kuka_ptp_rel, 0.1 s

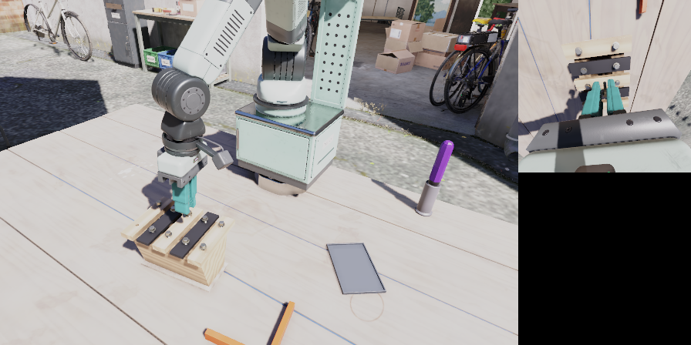R joints -31 38 -31 111 27 36 61, 458 20 193, 4 -5 -100, 97 23 3, 14. Camera 817 419 596, -72 -45 -53, -55 84 2

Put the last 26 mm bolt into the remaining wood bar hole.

PTP_REL {A1 -0.60, A2 2.41, A3 -2.37, A4 -1.72, A5 -1.48, A6 -0.05, A7 2.03}
GRIP(0.0)
